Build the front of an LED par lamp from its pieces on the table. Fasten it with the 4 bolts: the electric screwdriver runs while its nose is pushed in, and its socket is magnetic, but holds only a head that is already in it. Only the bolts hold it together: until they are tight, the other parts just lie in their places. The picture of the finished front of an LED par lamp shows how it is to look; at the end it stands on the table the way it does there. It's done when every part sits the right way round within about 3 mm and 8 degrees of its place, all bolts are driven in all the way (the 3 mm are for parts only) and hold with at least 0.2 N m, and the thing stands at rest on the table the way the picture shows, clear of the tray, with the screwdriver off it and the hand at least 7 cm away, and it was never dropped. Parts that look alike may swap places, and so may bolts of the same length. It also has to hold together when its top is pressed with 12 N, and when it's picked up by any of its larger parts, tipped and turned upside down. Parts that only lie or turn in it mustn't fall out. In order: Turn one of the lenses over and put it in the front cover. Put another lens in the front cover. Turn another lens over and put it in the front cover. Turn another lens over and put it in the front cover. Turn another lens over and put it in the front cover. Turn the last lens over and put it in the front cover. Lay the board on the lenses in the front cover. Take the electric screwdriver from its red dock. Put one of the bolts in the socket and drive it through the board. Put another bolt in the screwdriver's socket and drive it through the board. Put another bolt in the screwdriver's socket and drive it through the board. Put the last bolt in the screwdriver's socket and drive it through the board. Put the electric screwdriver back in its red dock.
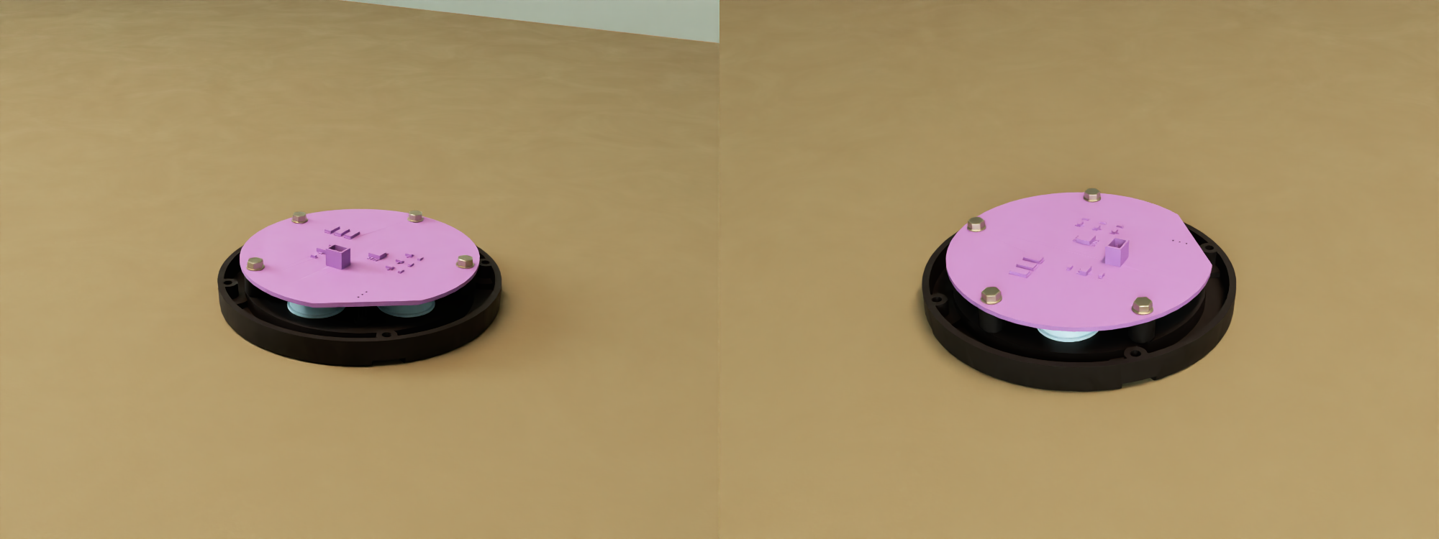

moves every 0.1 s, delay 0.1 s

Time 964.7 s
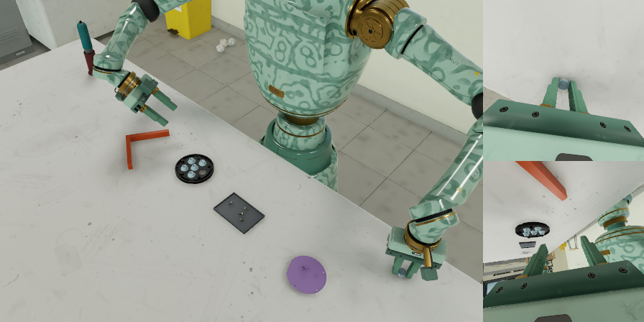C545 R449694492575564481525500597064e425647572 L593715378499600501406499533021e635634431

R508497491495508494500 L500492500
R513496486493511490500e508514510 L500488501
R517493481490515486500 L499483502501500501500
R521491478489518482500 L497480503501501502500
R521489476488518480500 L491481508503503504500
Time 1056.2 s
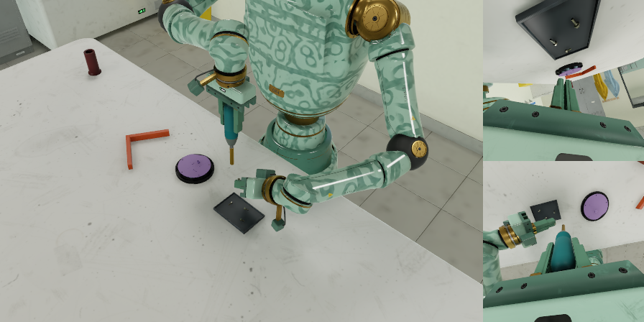C545 R494660440500600500428500569033e459621502 L499700434437547562422462450002e598668431

L500494508529489494500
L497494509524492494500
L494495511519494496500
L492496510512496498500
L493497509506498499500
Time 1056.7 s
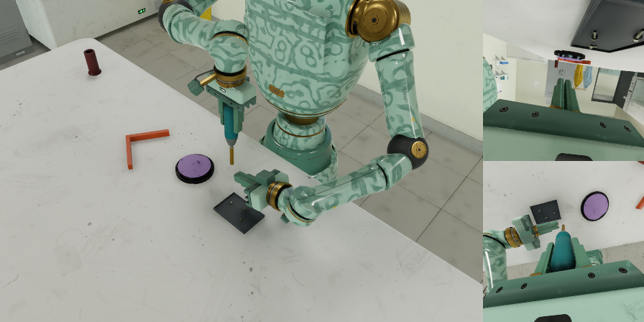C545 R494660441500600500428500569033e459621502 L497697438430524567431498428002e599671434

L495498507
L497498504
L498499502
hold
hold
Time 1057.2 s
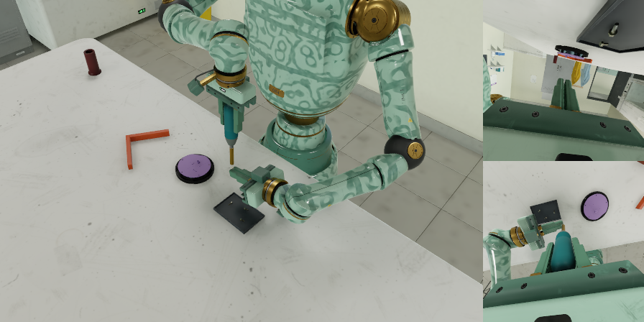C545 R494660441500600500428500569033e459621502 L495697440429523567431501427002e598671434

hold
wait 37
R501501500
R501503499
R501505499
R501505500 L501498500
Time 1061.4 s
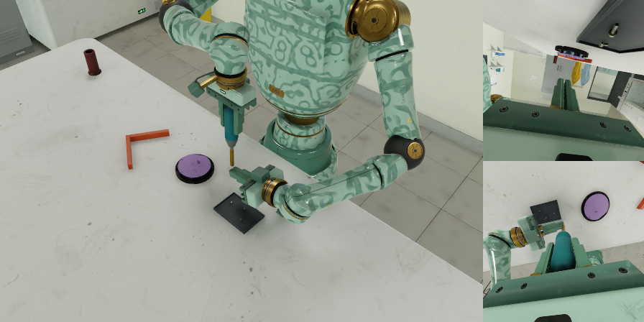C545 R494661440500600500428500569033e460622502 L495697440429523567431501427002e598671434

R500505501
R500504501 L500499501
R500505500
R500506500 L500498501501500501500
R500505501 L500497501502500502500
